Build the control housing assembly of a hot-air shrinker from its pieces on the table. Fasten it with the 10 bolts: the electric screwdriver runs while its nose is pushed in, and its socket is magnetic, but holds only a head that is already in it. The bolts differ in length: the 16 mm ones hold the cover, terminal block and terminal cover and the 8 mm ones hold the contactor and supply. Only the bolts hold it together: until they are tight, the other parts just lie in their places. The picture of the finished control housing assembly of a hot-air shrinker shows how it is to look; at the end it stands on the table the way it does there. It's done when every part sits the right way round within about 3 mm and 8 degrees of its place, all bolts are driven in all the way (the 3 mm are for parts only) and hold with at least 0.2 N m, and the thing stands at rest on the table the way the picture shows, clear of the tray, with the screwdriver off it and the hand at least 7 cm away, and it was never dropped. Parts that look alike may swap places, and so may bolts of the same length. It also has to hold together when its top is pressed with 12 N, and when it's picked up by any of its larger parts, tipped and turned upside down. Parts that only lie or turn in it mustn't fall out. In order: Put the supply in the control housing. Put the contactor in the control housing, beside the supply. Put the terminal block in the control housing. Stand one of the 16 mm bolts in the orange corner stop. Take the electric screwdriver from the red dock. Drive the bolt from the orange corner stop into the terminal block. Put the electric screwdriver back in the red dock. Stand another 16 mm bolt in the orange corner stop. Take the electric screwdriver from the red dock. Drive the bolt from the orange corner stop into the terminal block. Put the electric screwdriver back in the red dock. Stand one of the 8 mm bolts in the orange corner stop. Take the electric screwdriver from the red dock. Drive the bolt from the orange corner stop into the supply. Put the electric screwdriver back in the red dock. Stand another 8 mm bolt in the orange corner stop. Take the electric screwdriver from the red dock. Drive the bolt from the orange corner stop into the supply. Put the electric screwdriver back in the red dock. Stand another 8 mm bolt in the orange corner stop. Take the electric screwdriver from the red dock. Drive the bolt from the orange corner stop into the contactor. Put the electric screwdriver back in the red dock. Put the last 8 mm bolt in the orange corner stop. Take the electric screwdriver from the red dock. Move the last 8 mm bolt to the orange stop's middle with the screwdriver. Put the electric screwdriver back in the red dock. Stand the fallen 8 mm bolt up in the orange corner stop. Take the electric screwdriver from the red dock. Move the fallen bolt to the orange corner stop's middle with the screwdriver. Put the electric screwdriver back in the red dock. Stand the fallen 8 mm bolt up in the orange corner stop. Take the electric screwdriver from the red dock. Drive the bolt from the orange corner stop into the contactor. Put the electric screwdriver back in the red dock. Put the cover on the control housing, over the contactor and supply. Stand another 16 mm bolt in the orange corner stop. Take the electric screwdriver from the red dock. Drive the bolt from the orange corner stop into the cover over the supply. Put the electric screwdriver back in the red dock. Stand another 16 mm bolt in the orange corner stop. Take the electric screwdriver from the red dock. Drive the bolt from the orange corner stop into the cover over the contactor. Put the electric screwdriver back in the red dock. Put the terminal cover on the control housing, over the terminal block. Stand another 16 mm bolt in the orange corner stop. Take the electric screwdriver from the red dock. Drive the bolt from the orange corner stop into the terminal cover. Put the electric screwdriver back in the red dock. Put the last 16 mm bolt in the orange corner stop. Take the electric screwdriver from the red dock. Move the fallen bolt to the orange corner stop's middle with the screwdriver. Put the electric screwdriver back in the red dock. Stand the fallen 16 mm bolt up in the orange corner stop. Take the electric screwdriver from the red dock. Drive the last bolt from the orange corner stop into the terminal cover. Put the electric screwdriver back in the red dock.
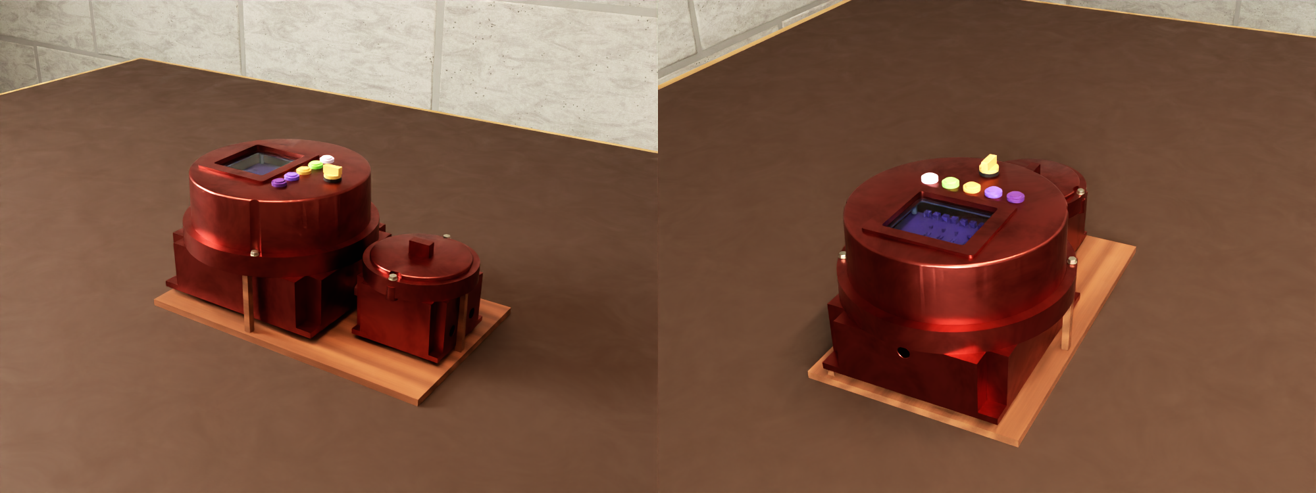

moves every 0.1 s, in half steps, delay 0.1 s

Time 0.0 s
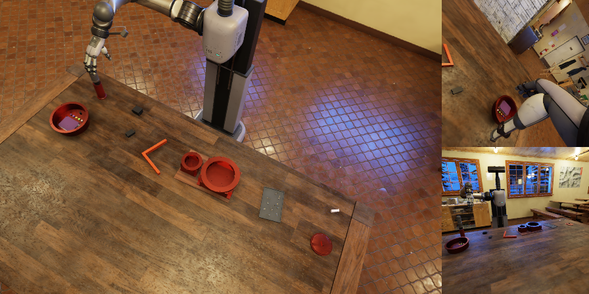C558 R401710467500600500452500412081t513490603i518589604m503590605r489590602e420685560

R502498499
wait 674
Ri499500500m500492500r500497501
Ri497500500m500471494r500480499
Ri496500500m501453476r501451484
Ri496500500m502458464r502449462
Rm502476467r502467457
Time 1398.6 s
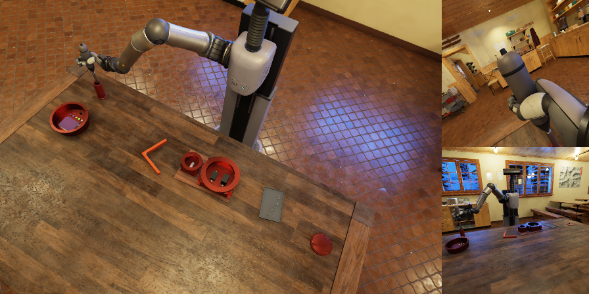C558 R366731491409522464463498593000t513542600i518547604m504547603r490546601e461668472

R502486499
hold
Rt503503500
hold
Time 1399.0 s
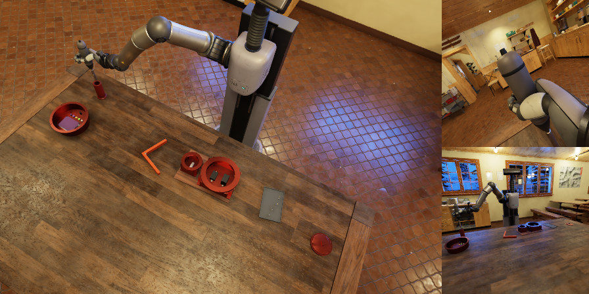C558 R365728491409522464463498593000t513541601i518547604m504547603r490546601e462666472

hold
Rt504504499
hold
hold
hold
hold
hold
hold
hold
hold
hold
Rt504505498
hold
hold
Rt504504499i499493498
hold
hold
hold
hold
Rt504505498
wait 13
Rt504504499
hold
hold
hold
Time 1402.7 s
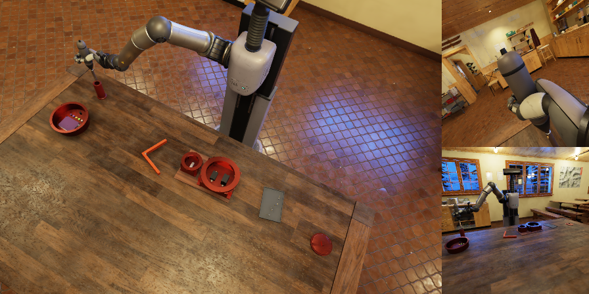C558 R365728491409522464463498593000t514540601i518548604m504547603r490546601e462666472

Rt504505498
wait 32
Rt503504499
R507496503502504499500
R511496510502508499500
R517498520502516499500
R523500530502524499500e506504482
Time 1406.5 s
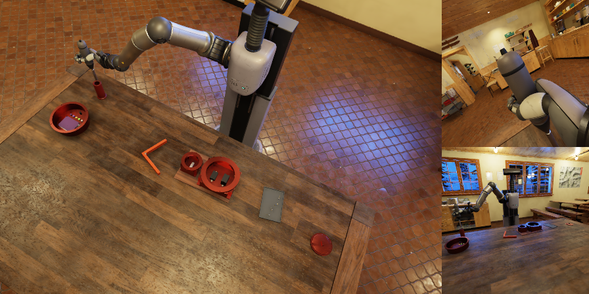C558 R366728492408523467466497594000t514540601i518548604m504547603r490546601e463666471

R529502539502532499500t504505498
R534502547502538496500
R539502551502542496500e512508474
R545498550502544496500
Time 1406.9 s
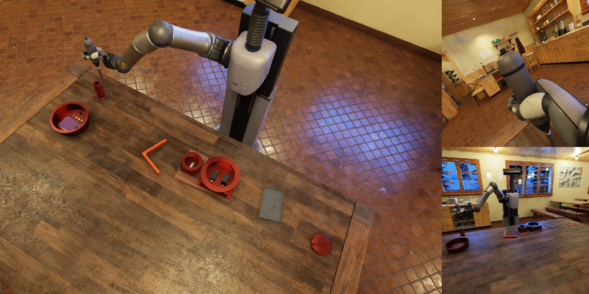C558 R371729500404524486485497599000t514540601i518548604m504547603r490546601e464667467

R551500548501546497500
R555500546502546496500e505500492
R558502544502546496500
R563500541502544496500
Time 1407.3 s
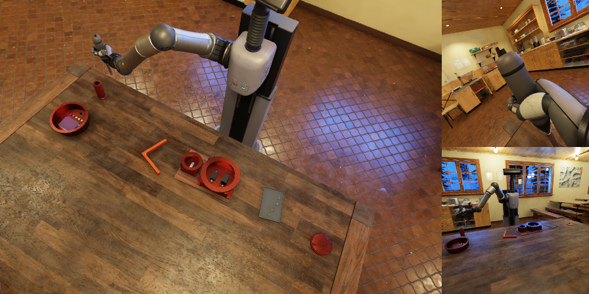C558 R380729509404525513513496599000t515540601i518548604m504547603r490546601e466668463

R568502538501544497500
R570500534501544497500e498488513
R571500531501546497500
R572502526500546496500
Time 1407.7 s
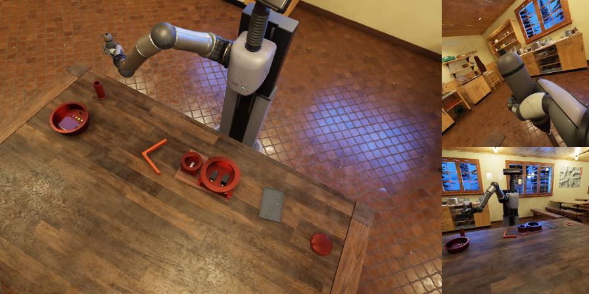C558 R391730516411526538539495592000t515540601i518548604m504547603r490546601e467666464

R575504522500546496500
R579502517500544496500t503504499
R581502513500544496500
R582502510500546496500
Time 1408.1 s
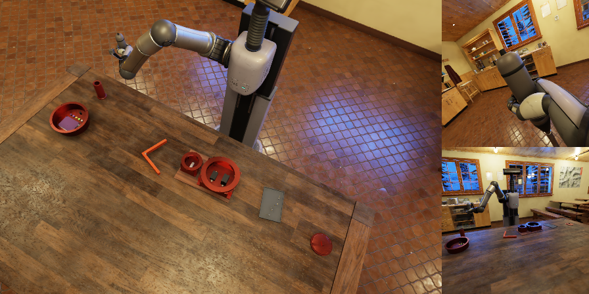C558 R405731520426528561562494578000t514540601i518547604m504547603r490546601e467664465

R582502503500546496500t503505498
R583502498501546497500e495496515
R585502492499544498500
R587502488498544497500
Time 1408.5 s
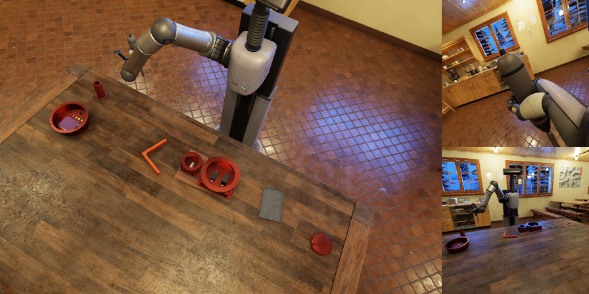C558 R420732521446529579581493558000t514540601i518547604m504547603r490546601e467663467

R586502487498546497500
R584504481498546497500
R584504476498546497500
R584502472498546497500
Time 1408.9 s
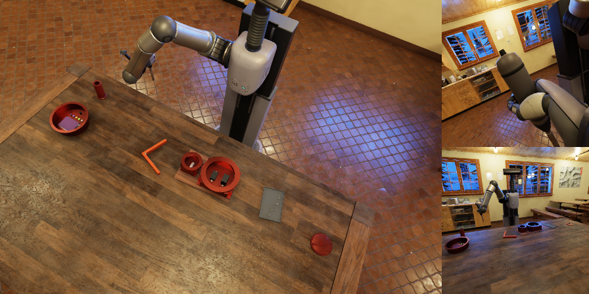C558 R435733518470531590594492534000t514540601i518547604m504547603r490546601e467663468

R582502466498546497500
R579504460497544499500
R576504455497544499500
R573500450497544499500
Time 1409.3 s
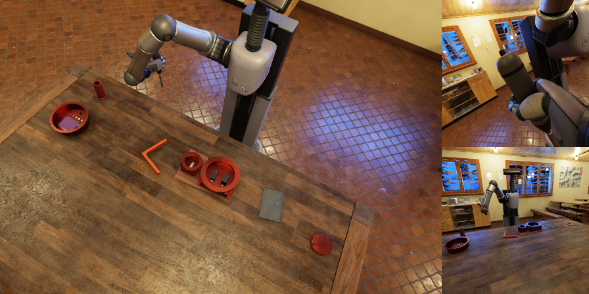C558 R450735512495532595599491508000t514540601i518547604m504547603r490546601e467662469

R572500446496546498500
R570500442496546498500
R568500439497546499500
R564500437497546499500
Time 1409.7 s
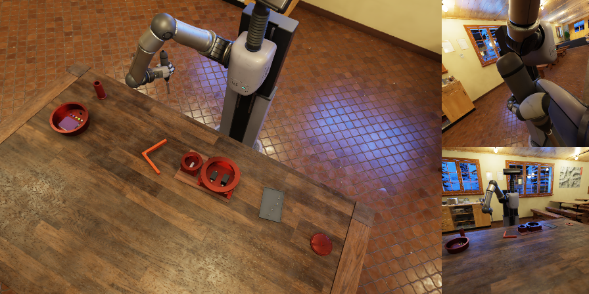C558 R463735502521533592598491481000t514540601i518547604m504547603r490546601e467662470

R559502433497546499500
R556504430497546499500
R551504426497544499500
R547504424496544500500
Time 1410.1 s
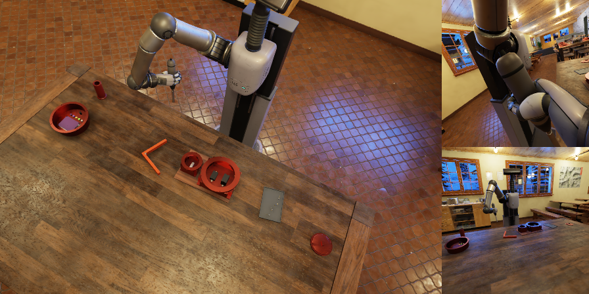C558 R474736489546534582589490455000t514540601i518547604m504547603r490546601e466661471

R542502420496546500500e501498502
R537502419496546500500
R531502417497546502500
R525502419497546502500
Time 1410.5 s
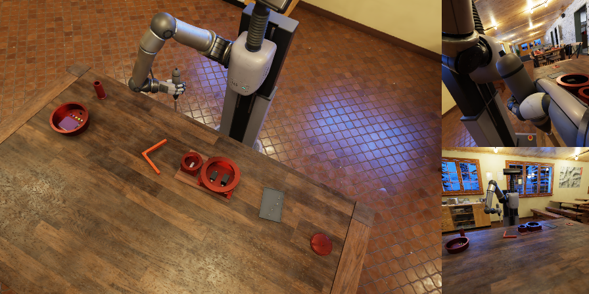C558 R481737474566536566573489433000t514540601i518547604m504547603r490546601e466661471

R520500419497546502500
R518500418497546502500
R514502416497544502500e499498503
R508502415497544502500
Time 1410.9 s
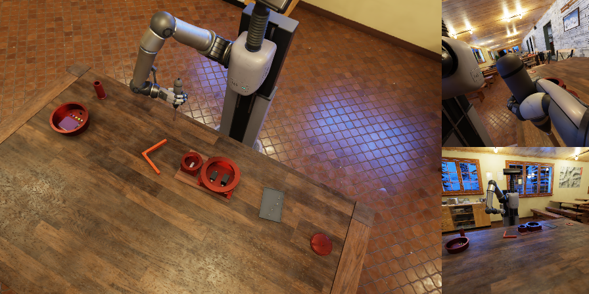C558 R485738459581537545552489415000t514540601i517547604m504547603r490546601e466661472

R504504415497546502500
R502502416497546502500
R497502419497546502500e499498506
R492502423498546504500
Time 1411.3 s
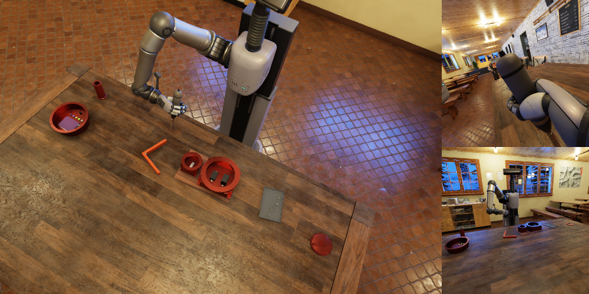C558 R485739443590538521527488405000t514540601i517547604m504547603r490546601e465662473

R486502424498546504500
R481502427498544504500
R476500430498544504500
R472500432499546503500e498498508
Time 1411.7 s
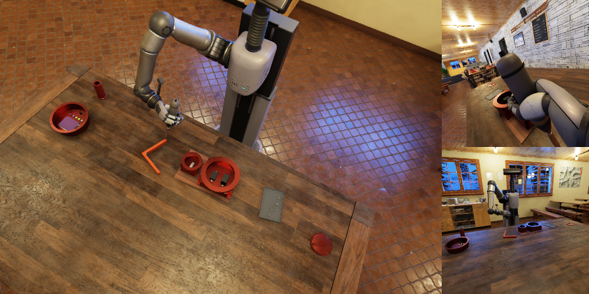C558 R482740429592540496501487401000t514540601i517547604m504547603r490546601e464662473

R469500435500546504500
R467502436500546504500
R463502441499544506500
R461500444498544504500
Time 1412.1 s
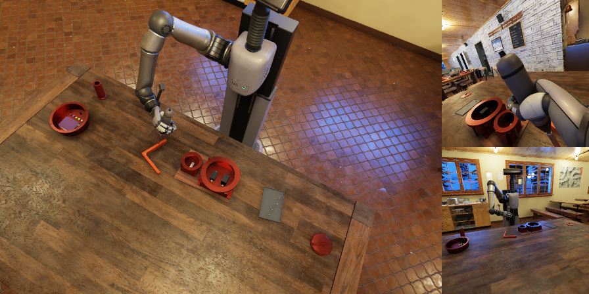C558 R475741416586541471474487404000t514540601i517547604m504547603r490546601e464662475

R455500450499546506500e496502505
R452500452500546504500
R456504459500540504500
R467512469499532503500
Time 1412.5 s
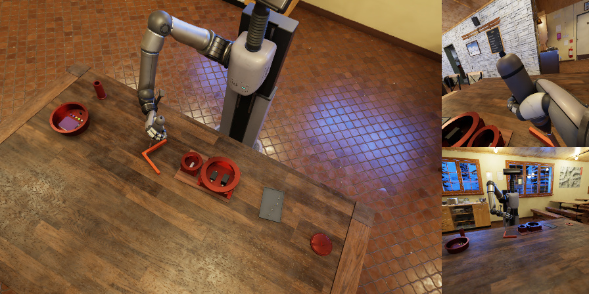C558 R466742407574543449449486415000t514540601i517547604m504547603r490546601e463663476

R478522480499520503500
R492530491
R500526496501504502500
hold
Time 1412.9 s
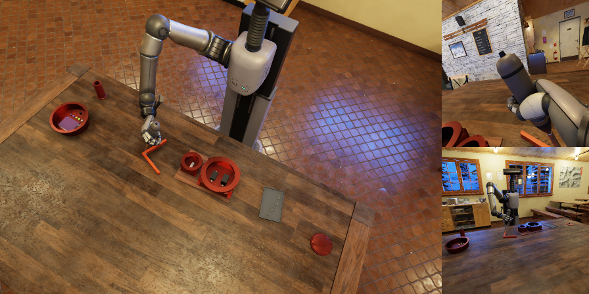C558 R462747403568543440440485421000t514540601i517547604m504547603r490546601e461666475

R503502501
hold
hold
hold
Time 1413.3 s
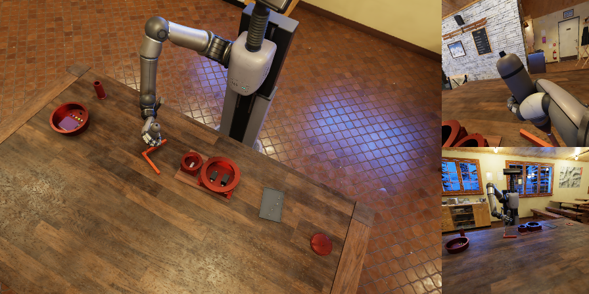C558 R462748403567543440440485422000t514540601i517547604m504547603r490546601e460668474

R503496501499500503500
hold
hold
R501496502501500502500
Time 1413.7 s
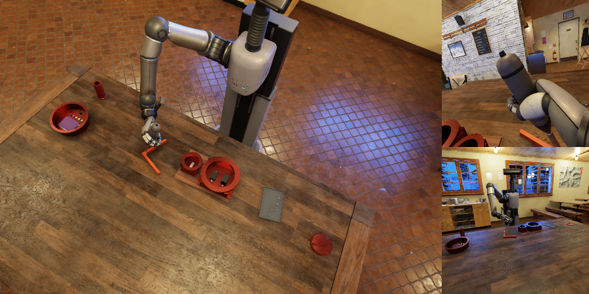C558 R462748403567543440440485422000t514540601i517547604m504547603r490546601e460668474

hold
hold
hold
hold
hold
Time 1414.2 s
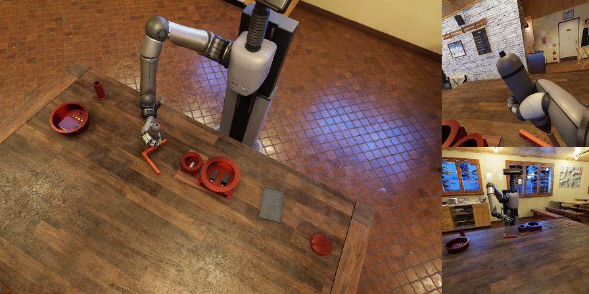C558 R462748403567544440440485422000t514540601i517547604m504547603r490546601e460668474

hold
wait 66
R503498501
R504506502499500498500
R502516503498498497500
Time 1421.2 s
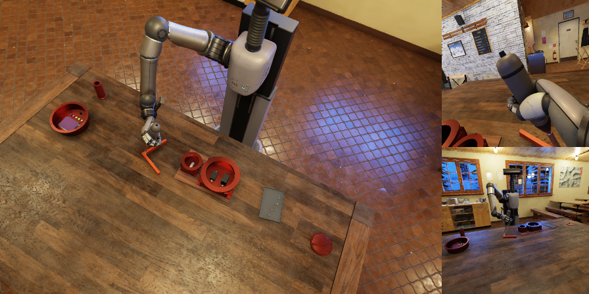C558 R462748403567544440440485422000t514540601i517547604m504547603r490546601e460668474

R498522504
R495522503499500498500
R497514502
Rt502504499
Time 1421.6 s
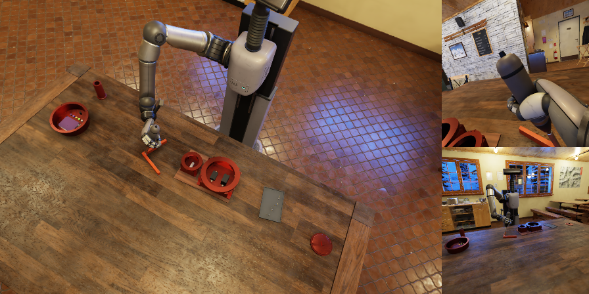C558 R461752403568541440440485422000t514540601i517547604m504547603r490546601e458672473

hold
hold
Rt503505498
Rt503506498
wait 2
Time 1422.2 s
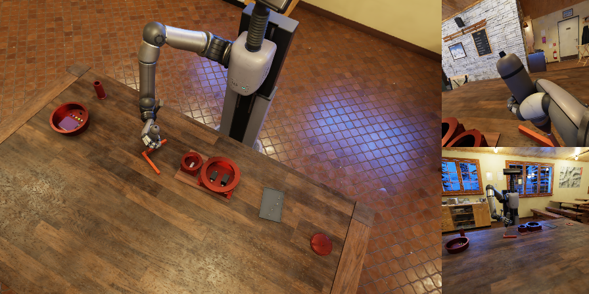C558 R461753403568541440440485422000t514539601i517547604m504547603r490546601e457673473

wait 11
R502498499
R502500499
R502502499
R502502499
R503502501
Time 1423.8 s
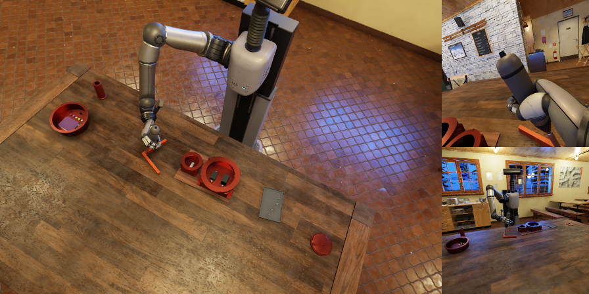C558 R461754403568541440440485422000t514539601i517547604m504547603r490546601e457673473

hold
R501500502
R501502502
R503496501
R501496502
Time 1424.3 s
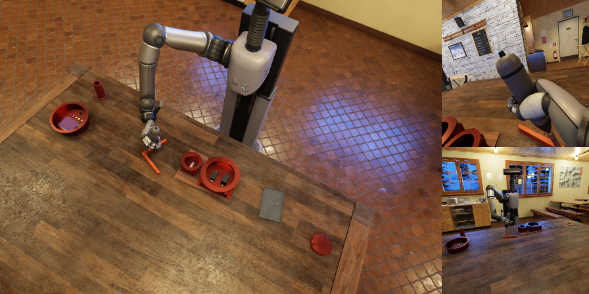C558 R461754403568541440440485422000t514539601i517547604m504547603r490546601e457674473

hold
hold
hold
hold
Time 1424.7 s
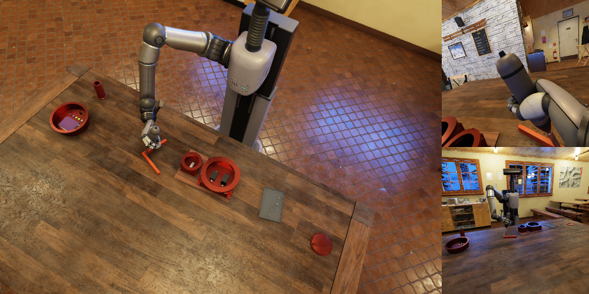C558 R461754403568541440440485422000t514539601i517547604m504547603r490546601e457674473

hold
hold
hold
R500498500
R496496500499502498500
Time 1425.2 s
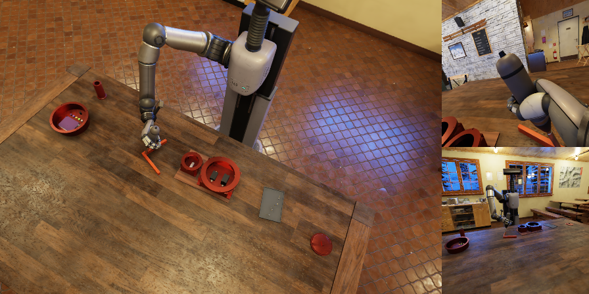C558 R461754403568541440440485422000t514539601i517547604m504547603r490546601e457674473

R491494501497510495500
R483492499495518489500
R475490497492526484500
R469490496492532479500
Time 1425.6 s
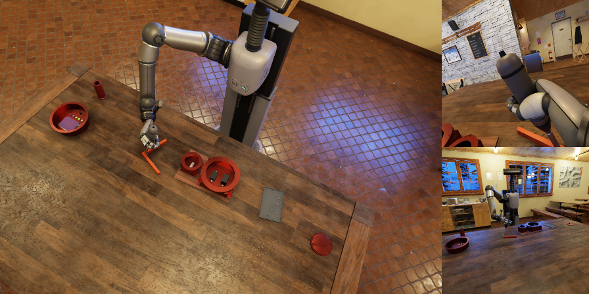C558 R459753403565537434434486427000t514539601i517547604m504547603r490546601e456674474

R466490495492536476500
R466490495492536476500
R467492497494536478500
R470494497496532482500
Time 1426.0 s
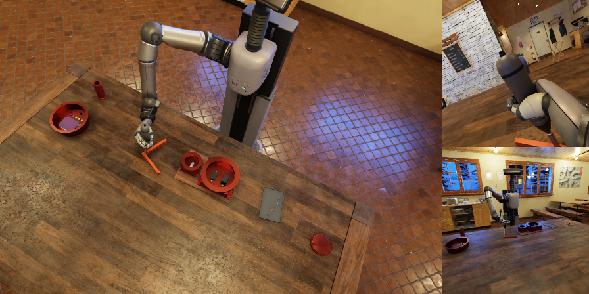C558 R452751401554524419418493443000t515539601i517547604m504547603r490546601e454677478

R476494499497526483500i499494498
R483496499500518488500
hold
R499496498499504498500
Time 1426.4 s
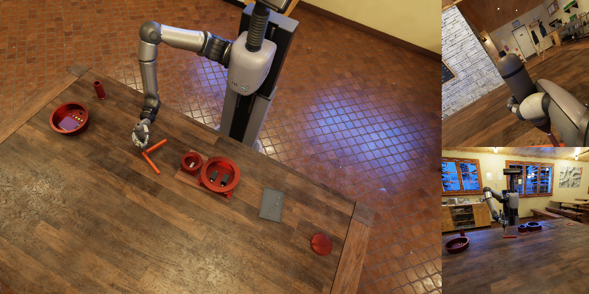C558 R447750401543519412410501456000t514539601i517548604m504547603r490546601e453678481

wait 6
Rt502506498
hold
R503494501
R503488501
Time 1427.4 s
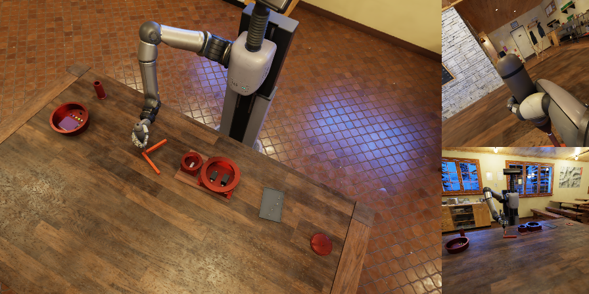C558 R447750401542517411410501457000t514540601i517548604m504547603r490546601e452678481

R504478500
R507470500
R507466500
R506464499
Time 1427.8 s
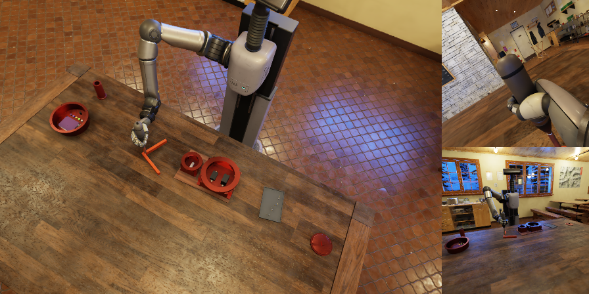C558 R447748401542517411410501457000t514540601i517548604m504547603r490546601e453676482

R504470500
hold
hold
hold
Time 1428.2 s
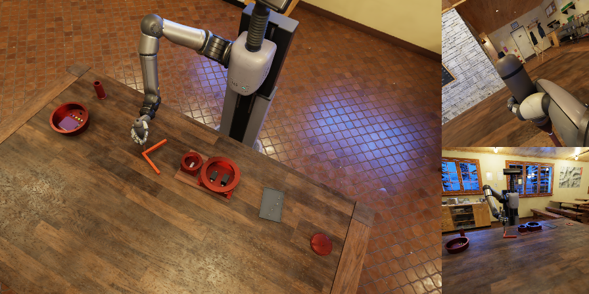C558 R448743401542517411410501457000t514540601i517548604m504547603r490546601e454672484

hold
hold
hold
hold
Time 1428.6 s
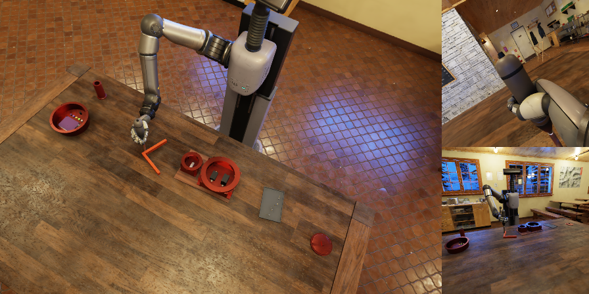C558 R448743401542517411410501457000t514540601i517548604m504547603r490546601e454672484

hold
hold
hold
hold
hold
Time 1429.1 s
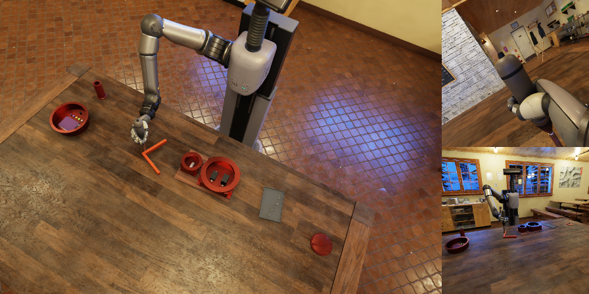C558 R448743401542517411410501457000t514540601i517548604m504547603r490546601e454672484

hold
hold
hold
hold
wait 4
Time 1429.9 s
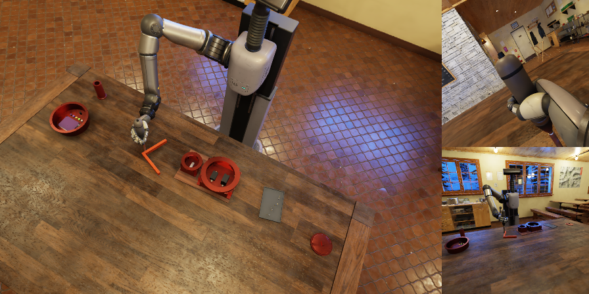C558 R448743401542517411410501457000t514540601i517548604m504547603r490546601e454672484

hold
hold
hold
hold
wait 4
